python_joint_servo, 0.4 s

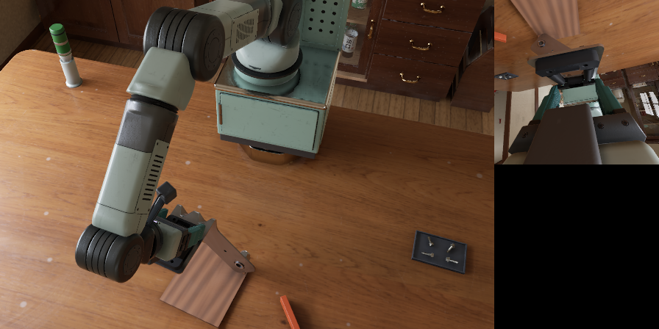R joints 10 61 5 66 0 100 5, 454 -81 212, -72 14 -68, -19 -98 -1, 69. Camera 923 170 1002, -62 -16 -77, -26 96 1
arm.servo_j([0.174, 1.059, 0.080, 1.150, -0.005, 1.754, 0.082])
arm.gripper.move(0.069)

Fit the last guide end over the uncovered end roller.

arm.servo_j([0.174, 1.063, 0.079, 1.152, -0.005, 1.746, 0.081])
arm.gripper.move(0.059)
